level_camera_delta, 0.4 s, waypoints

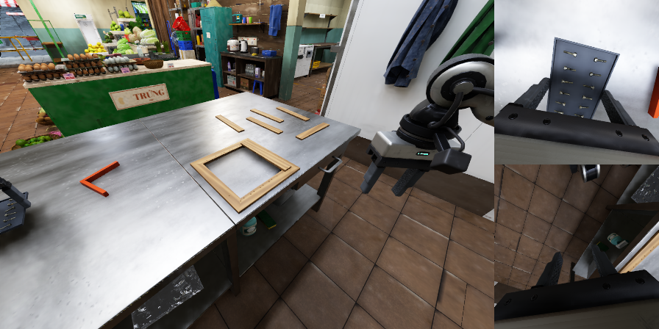R 289 263 249, 0 100 0, -99 0 12, 54. L -661 380 264, 0 100 0, 74 0 67, 96. Base. Head 3 39. Camera 1194, 0 63 78, 100 0 0

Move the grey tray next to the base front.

R501500500500500500500 L551476507500500500490 B500500500 E500500
